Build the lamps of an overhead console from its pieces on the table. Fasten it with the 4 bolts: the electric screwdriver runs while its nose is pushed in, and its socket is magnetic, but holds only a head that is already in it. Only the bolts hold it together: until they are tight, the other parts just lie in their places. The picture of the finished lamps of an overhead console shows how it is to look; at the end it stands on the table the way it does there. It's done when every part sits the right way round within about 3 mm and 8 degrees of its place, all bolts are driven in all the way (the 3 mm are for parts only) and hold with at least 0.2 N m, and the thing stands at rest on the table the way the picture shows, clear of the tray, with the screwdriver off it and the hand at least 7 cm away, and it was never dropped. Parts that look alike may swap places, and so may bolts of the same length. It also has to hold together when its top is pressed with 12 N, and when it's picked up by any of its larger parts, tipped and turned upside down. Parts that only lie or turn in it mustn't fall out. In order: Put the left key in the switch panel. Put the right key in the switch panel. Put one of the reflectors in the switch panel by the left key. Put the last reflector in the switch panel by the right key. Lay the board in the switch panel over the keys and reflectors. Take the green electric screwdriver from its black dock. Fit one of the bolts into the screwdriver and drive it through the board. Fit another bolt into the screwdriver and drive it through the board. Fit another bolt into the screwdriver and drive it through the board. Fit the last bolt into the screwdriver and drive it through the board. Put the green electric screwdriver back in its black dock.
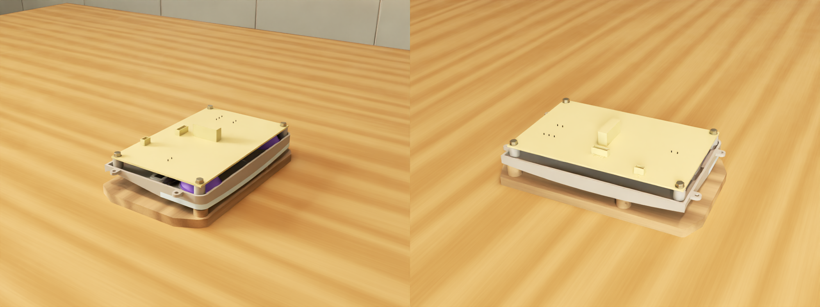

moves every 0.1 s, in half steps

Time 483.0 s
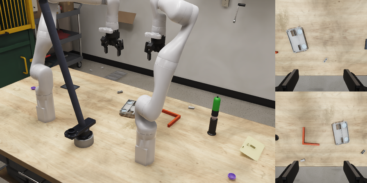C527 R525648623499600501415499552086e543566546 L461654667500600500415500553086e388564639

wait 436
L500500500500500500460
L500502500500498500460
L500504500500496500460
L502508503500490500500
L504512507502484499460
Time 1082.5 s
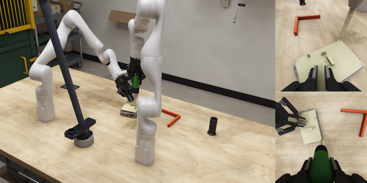C527 R498678620499600500585501448036e510562551 L491720649551567446427500432014e396610698

hold
hold
hold
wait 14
R499500498
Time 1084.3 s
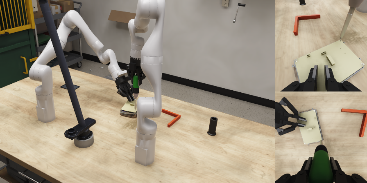C527 R498678620499600500585501448036e510562551 L491721649551567446427500432014e396610699

R499502498
R499504498
R497504499
R499506498
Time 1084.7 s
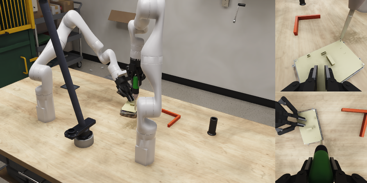C527 R498680620499600500585501448036e510562551 L491721649551567446427500432014e396610699

R499506498
R500506500
R501504502
R500502500
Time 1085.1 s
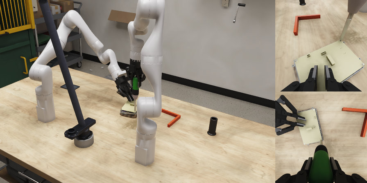C527 R498681620499600500585501448036e510562552 L491721649551567446427500432014e396610699

R500502500
hold
hold
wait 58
R498500501
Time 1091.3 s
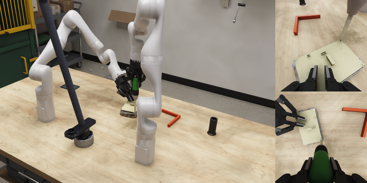C527 R498682620499600500585501448036e510562552 L491721649551567446427500432014e396610699

hold
R497502499
R499502498
R500504500 L502502499
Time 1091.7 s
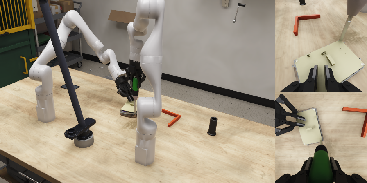C527 R497682620499600500585501448036e510562553 L491721649551567446427500432014e396610699

R500508500 L502504499
R500510500 L500510500
R499510498 L498512501502500499500
R499512498 L498510501
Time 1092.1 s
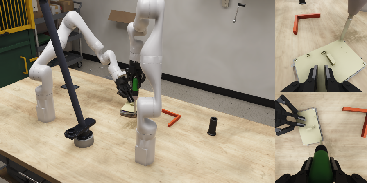C527 R497683620499600500585500448036e510562553 L491722649551567446427500432014e397612699

R499512498 L500508500
hold
R501512497
hold
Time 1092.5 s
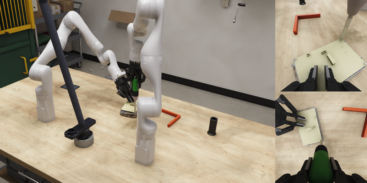C527 R497683620499600500585500448036e510562553 L491722649551567446427501432014e396612699

R500512500
R500512500
hold
hold
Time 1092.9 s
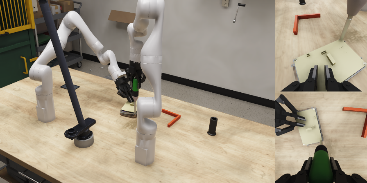C527 R497683620499600500585500448036e510562554 L491722649551567446427501432014e396612699

R499512498
hold
hold
hold
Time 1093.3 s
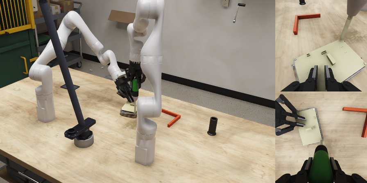C527 R497684620500600500585500448036e510562554 L491722649551567446427501432014e396612699

R500512500
hold
hold
R502512499
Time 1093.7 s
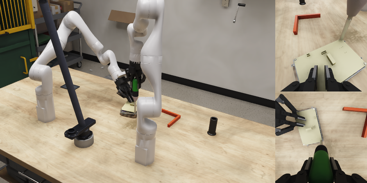C527 R497684620499600500585500448036e510562554 L491722649551567446427501432014e396612699

R500512500
hold
R500514500
hold
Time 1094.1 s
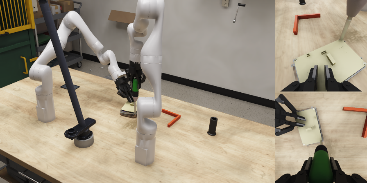C527 R497684620499600500585500448036e510563554 L491722649551567446427501432014e396612699

hold
R499514498
hold
hold
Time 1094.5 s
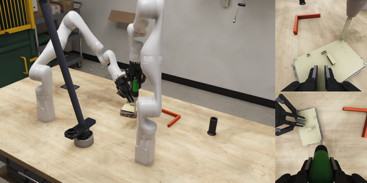C527 R497684620499600500585500448036e510563554 L491722649551567446427501432014e396612699

hold
L500510500
L500512500
L500516500
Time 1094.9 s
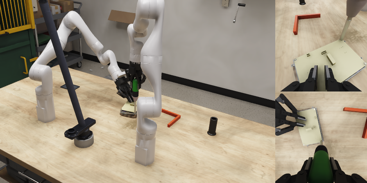C527 R497684620499600500586501449036e510563554 L491722649551567446427501432014e396612700

R499512498 L500518500
L502520499
hold
R500506496
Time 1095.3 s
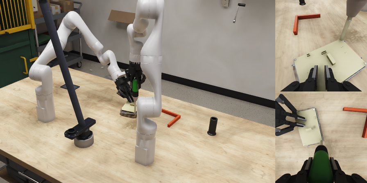C527 R497684620500600500585500448036e510563554 L491722649551566446427501432014e396612700

R500498496
R501496497
R501498497
hold
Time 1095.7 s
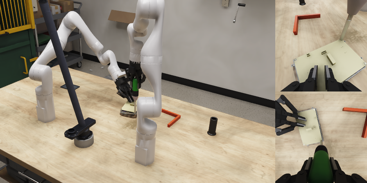C527 R497683620499600501585501448036e510562553 L491722649551566445427501432015e396612700

hold
R499504498
R499508498
R499512498
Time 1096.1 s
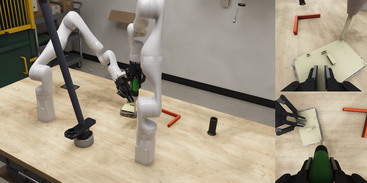C527 R497684620499600501585501448036e510562553 L492722649551566445427501432015e396612700

R499514498
R499514498
R499514498
hold
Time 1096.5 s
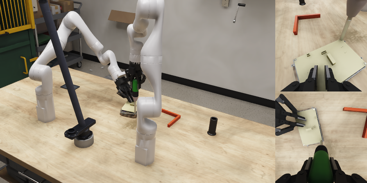C527 R497684620500600501585501448036e510562554 L492722649551566445427501432015e396612700

hold
hold
hold
hold
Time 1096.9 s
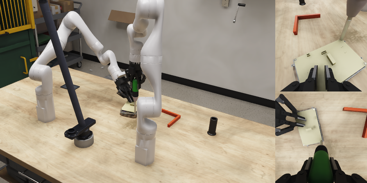C527 R497684620500600501585500448036e510562554 L492722649551566445427501432015e396612700

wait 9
R501512497
R501510497498498501500
R501504497498496501500
R499496498498496501500
R499488498498496501500
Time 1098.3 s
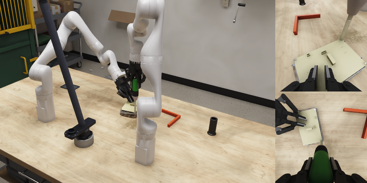C527 R497683620500600501586501450036e510562553 L492722649551566445427501432015e396612700

R499482498498496501500
R496474500
R492472505498498501500
R479476508500500500500
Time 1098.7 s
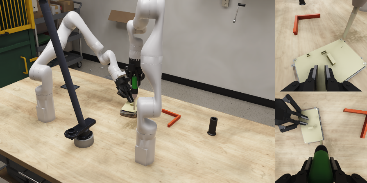C527 R496679620499600500587501451036e510562552 L492722649551566445427501432015e396612700

R460478511
R442486518500504500500
R434496523
R437506524500504500500
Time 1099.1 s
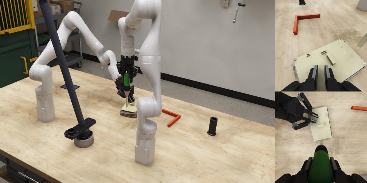C527 R483677624499600500586501449036e507563556 L492722649551566445427501432015e396612700

R447510522
R466514514500502500500
R482512509
R492508503
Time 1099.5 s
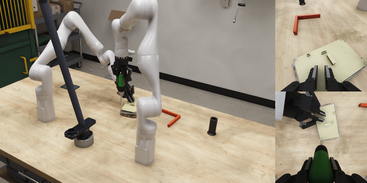C527 R477680627500600500585500448036e504565561 L492722649551566445427501432015e396612700

R497504502
hold
hold
hold
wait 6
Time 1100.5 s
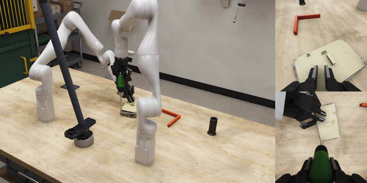C527 R477681627499600500585500448036e504565562 L492722649551566445427501432015e396612700

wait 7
R501500502
R501506502
R501508502
R501508502
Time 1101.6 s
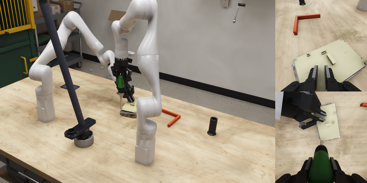C527 R477682627499600500585500448036e504566563 L492722649551566445427501432015e396612700

R501504502
R501504502
R501504502
R501508502
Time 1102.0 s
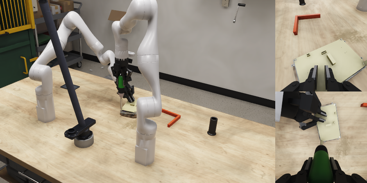C527 R477683627499600500585500448036e504566563 L492722649551566445427501432015e396612700

R503510501
hold
R502508499
R500508496
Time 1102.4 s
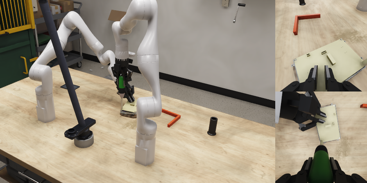C527 R477683628500600500585500448036e504566563 L492722649551566445427501432015e396613700

R497510495
R502512499
R502512499
R502512499
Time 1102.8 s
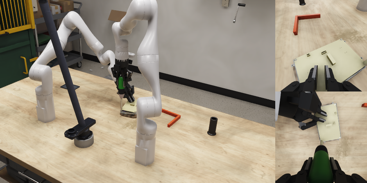C527 R477684627499600500586501449036e504566564 L492722649551566445427501432015e396613700

hold
R500506500
R500500500
R500496500
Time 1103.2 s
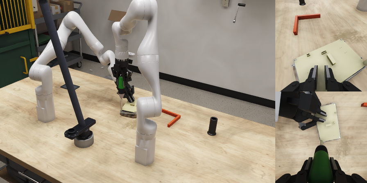C527 R477684627499600499585500448036e504566564 L492722649551566445427501432015e396613700

R500498500
R500500500
R500504500
R500508500
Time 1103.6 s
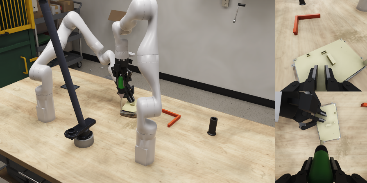C527 R477683627499600500585500448036e504566563 L492722649551566445427501432015e396613700

R500512500
R502516499
R501516497
R500514500
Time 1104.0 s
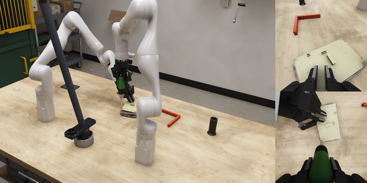C527 R477684627499600500586500448036e503566564 L492722649551566445427501432015e396613700

R500516500500498500500
R500516500500494500500
R502512499501494502500
R502504499501496502500
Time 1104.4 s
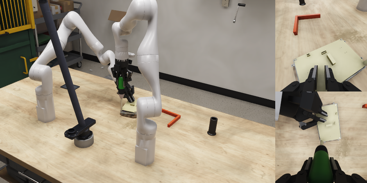C527 R477684628499600499587500451036e504566564 L492722649551566445427501432015e396613700

R502500499
R499496498
R500494500
R502492499
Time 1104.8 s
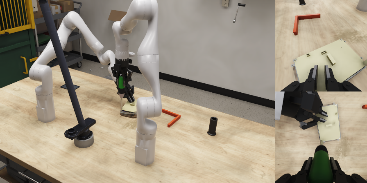C527 R477683627499600500587501451036e504566563 L492722649551566445427501432015e396613700

R502488499
R500482500
R497480499
R497486499
